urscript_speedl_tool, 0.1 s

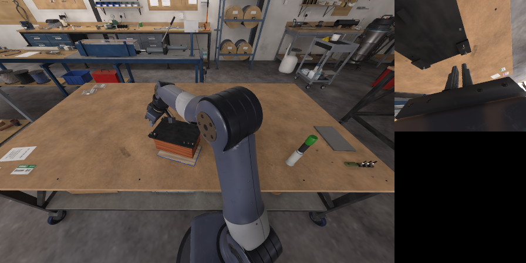R -225 444 499, -47 87 16, -37 -3 -93, 11. Base. Head 0 45. Camera 697, 0 71 70, 100 0 0

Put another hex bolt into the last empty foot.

speedl(in_tool([0.078, 0.061, 0.052, 0.17, 0.00, 0.12]), a=5)
rq_move(230)
set_base([0.000, 0.000, 0.00])
set_head([0.00, 0.00])
